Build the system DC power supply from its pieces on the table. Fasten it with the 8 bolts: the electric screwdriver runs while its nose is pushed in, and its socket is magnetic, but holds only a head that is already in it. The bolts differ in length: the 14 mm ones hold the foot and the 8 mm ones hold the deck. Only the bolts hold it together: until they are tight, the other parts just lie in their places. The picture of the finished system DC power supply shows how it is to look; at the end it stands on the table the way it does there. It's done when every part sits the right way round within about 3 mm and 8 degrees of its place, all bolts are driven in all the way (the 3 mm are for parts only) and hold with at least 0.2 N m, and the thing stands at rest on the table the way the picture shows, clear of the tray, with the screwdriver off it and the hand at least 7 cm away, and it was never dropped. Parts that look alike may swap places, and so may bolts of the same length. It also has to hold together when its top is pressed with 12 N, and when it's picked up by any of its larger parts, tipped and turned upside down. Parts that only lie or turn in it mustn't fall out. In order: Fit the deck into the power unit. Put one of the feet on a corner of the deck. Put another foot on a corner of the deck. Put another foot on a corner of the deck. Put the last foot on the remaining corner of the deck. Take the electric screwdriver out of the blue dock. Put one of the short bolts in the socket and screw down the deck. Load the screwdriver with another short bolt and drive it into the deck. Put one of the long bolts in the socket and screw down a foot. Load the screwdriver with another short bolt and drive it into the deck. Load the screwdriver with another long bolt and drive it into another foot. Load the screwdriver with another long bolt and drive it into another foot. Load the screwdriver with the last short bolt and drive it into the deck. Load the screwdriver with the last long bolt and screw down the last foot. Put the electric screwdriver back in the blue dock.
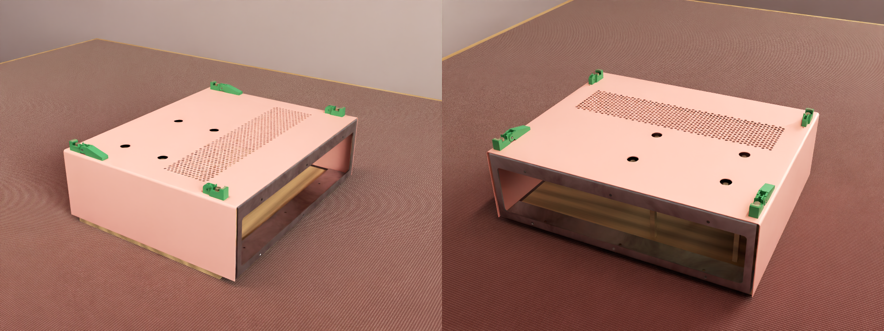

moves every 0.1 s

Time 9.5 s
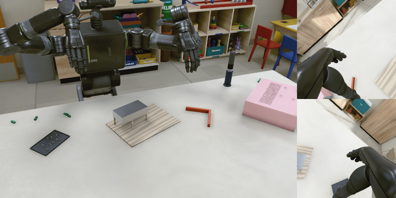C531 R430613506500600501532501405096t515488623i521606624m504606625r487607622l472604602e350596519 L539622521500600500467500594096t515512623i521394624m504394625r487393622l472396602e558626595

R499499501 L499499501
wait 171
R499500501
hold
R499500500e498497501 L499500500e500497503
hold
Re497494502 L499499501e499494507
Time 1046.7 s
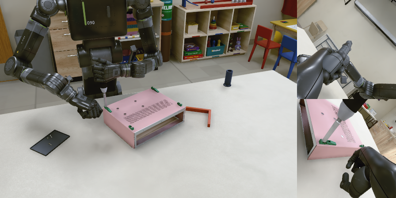C531 R436674490515599496599485495004t517533606i518561607m507543574r490541566l479539560e346634537 L435622517403492522521512597000t566405580i522459576m505466569r489468567l471454576e507650602

hold
L500502500
L500503500
hold
hold
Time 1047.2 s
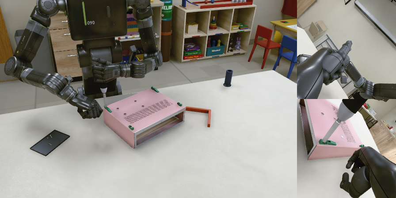C531 R436674490515599496599485495004t517533606i518561607m507543574r490541566l479539560e346634537 L435622517403492522521512597000t566405580i522459576m505466569r489468567l471454576e507650602

hold
hold
L501503500
hold
hold
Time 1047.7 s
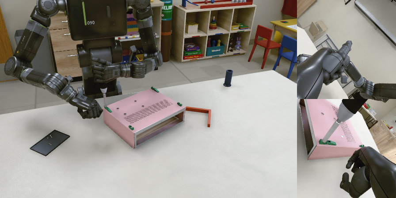C531 R436674490515599496599485495004t517533606i518561607m507543574r490541566l479539560e346634537 L435623517403492522521512597000t566405580i522459576m505466569r489468567l471454576e507650602

hold
L501503500
hold
hold
hold
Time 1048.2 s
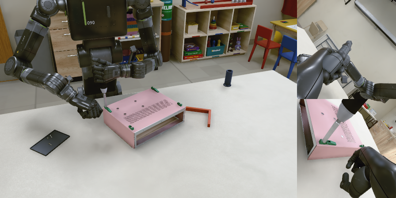C531 R436674490515599496599485495004t517533606i518561607m507543574r490541566l479539560e346634537 L435623517403492522521512597000t566405580i522459576m505466569r489468567l471454576e507650602

L501503500
hold
hold
hold
L501503500
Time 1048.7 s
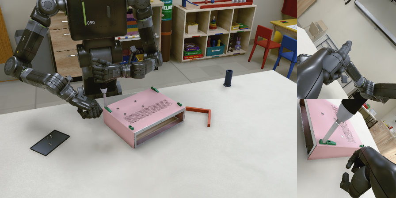C531 R436674490515599496599485495004t517533606i518561607m507543574r490541566l479539560e346634537 L435623517403492522521512597000t566405580i522459576m505466569r489468567l471454576e507650602

hold
hold
L501503500
hold
hold
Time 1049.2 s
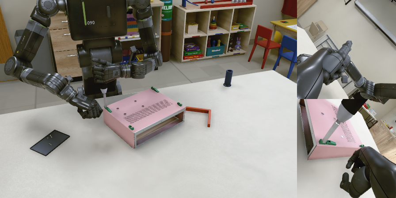C531 R436674490515599496599485495004t517533606i518561607m507543574r490541566l479539560e346634537 L435623516403493522521512597000t566405580i522459577m505466569r489468568l471454576e507650602

hold
hold
L501503500
hold
hold
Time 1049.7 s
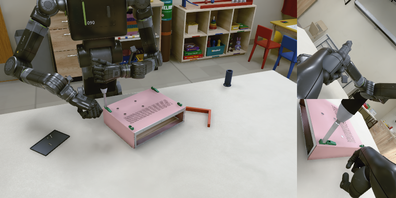C531 R436674490515599496599485495004t517533606i518561607m507543574r490541566l479539560e346634537 L435623517403493522521512597000t566405580i522459577m505466569r489469568l471454576e507650602

hold
hold
hold
hold
hold
